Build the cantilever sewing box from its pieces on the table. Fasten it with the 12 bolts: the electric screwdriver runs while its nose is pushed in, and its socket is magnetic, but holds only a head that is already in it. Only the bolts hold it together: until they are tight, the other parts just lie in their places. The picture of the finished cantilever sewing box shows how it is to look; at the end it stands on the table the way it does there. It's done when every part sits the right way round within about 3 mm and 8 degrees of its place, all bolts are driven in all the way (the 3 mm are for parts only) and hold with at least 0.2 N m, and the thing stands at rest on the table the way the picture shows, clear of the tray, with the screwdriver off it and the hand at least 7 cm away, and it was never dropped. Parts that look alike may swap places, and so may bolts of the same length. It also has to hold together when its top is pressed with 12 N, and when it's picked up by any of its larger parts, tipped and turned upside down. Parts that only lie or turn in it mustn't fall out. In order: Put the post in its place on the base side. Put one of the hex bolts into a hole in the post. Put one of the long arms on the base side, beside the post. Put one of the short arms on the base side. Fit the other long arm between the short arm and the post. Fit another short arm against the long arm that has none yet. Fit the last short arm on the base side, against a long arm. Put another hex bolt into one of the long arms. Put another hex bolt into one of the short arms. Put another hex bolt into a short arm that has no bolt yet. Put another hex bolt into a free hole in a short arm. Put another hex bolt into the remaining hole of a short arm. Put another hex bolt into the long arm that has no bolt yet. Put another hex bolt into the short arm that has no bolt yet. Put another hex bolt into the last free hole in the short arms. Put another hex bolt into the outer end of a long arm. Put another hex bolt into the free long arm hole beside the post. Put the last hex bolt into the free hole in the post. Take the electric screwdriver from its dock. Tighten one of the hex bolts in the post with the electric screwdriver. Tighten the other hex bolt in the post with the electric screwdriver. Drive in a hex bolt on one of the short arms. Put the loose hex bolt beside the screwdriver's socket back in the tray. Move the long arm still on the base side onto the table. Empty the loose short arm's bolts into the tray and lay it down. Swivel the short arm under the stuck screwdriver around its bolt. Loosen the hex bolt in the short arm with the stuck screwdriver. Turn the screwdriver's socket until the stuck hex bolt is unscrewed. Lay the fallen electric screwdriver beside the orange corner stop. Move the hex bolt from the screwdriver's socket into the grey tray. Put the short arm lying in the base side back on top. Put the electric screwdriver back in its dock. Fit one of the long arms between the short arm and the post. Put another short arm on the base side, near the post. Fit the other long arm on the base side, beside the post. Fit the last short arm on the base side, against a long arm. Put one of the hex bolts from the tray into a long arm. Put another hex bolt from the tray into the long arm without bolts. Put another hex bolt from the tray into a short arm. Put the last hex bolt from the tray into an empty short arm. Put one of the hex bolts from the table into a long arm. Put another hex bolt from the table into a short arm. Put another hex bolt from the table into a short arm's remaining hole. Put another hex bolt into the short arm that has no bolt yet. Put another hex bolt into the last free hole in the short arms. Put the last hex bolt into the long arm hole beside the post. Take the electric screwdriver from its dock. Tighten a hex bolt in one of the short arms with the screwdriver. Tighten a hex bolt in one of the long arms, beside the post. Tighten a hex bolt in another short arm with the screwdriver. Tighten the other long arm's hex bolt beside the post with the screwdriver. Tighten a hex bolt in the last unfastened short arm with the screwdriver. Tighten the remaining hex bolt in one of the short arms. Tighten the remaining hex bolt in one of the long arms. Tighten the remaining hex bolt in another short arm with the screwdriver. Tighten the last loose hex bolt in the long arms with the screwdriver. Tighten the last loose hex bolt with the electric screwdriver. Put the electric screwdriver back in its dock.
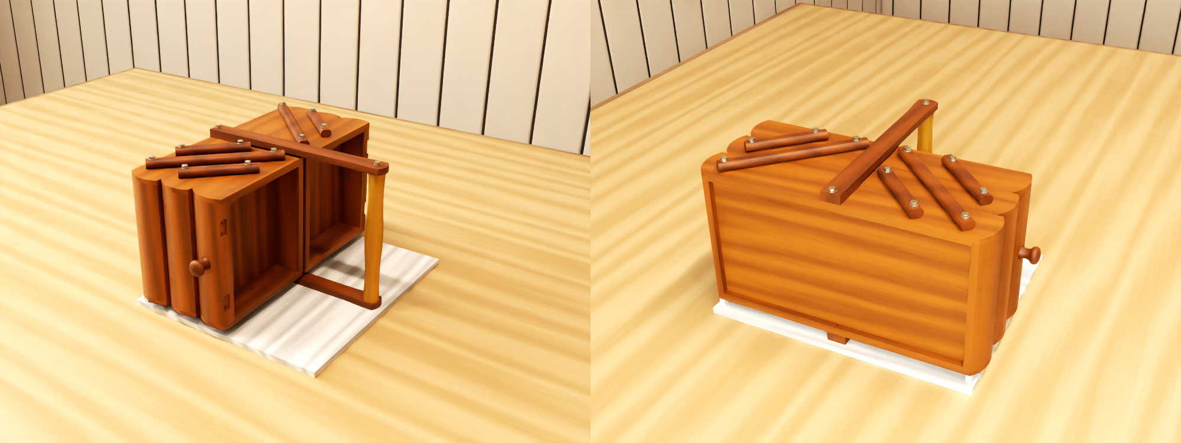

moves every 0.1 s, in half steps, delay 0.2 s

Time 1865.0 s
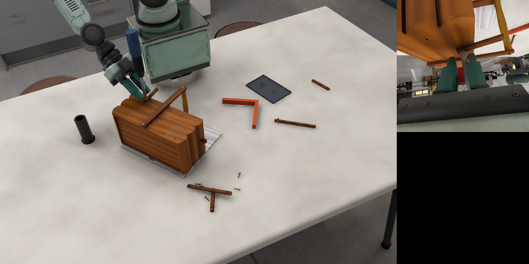C544 R444685484561568460555500583022e373588554

hold
hold
hold
hold
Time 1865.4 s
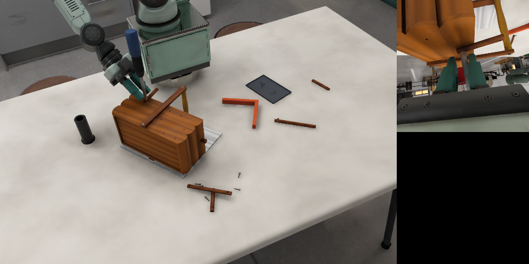C544 R444685484561568460555500583022e373588554

hold
hold
hold
hold
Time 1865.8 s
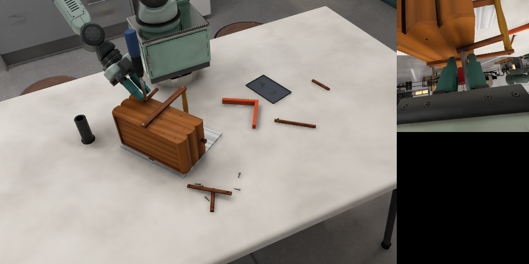C544 R444685484561568460555500583022e373588554

hold
R500500503
R498500507
R500500508
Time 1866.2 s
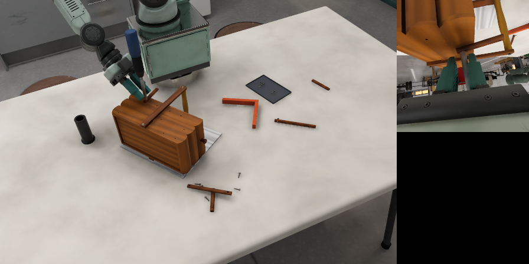C544 R444685484561568460555500583022e373588554

hold
hold
hold
hold
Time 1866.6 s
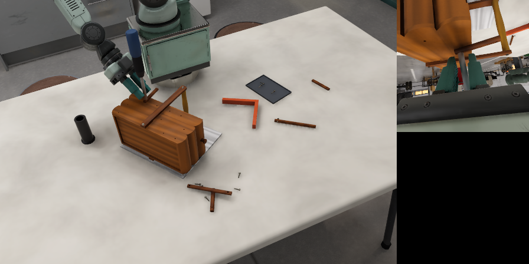C544 R444685485561568460555500583022e372588555

hold
hold
R500500500500500500478
hold
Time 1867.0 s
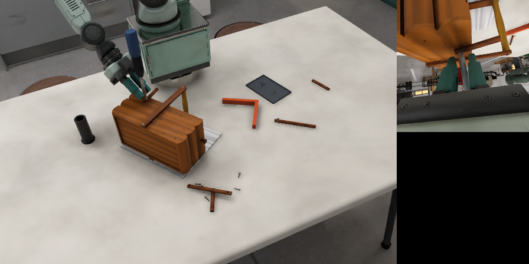C544 R444685485561568460555500583022e372588555

hold
hold
hold
hold
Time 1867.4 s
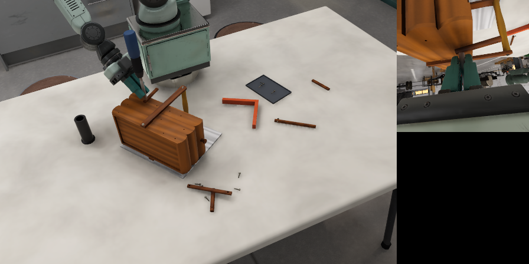C544 R443685485561568459555501584010e372588555

R500500500503496497500
R499500499503482497500
R499500499504468499500
R499500499503462500500
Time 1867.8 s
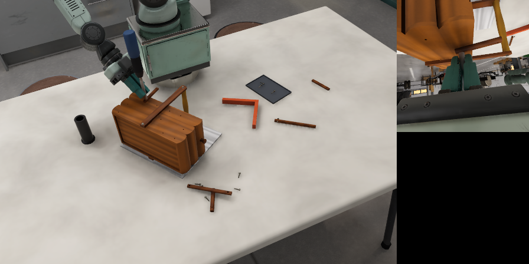C544 R444685485563568462550501587010e373588555

R499502499503462500500
R499502499504464499500
R499502499504464499500
R499502499501464499500
